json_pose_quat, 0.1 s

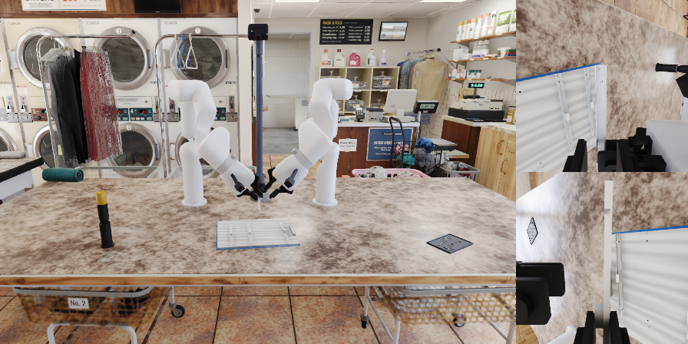R 447 -15 184, 0 71 -71, 0 -71 -71, 11. L 485 42 212, 1 -71 -70, 0 -70 71, 26. Camera 1715 -6 627, -96 0 -27, 0 100 0
{"right": {"position": [0.447, -0.015, 0.184], "rotation": [0.384, -0.923, -0.002, 0.000], "gripper": 0.011}, "left": {"position": [0.485, 0.042, 0.212], "rotation": [0.384, 0.923, 0.001, 0.003], "gripper": 0.026}}

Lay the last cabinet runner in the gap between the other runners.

{"right": {"gripper": 0.000}, "left": {"position": [0.482, 0.027, 0.197], "rotation": [0.381, 0.924, 0.003, -0.002]}}
